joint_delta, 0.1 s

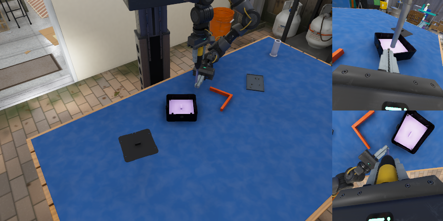R joints 98 -12 -110 92 -68 7 -7, 436 66 248, 0 0 -100, 34 -94 0, 36. L joints 35 34 -115 96 51 -10 -137, 434 75 82, 69 -69 -23, -71 -71 0, 2. Torso joints 848. Base. Camera 1324 -397 873, -68 23 -70, 33 94 -2

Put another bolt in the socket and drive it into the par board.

R500500500498500501499464 L500500500500500500500498 B500500500
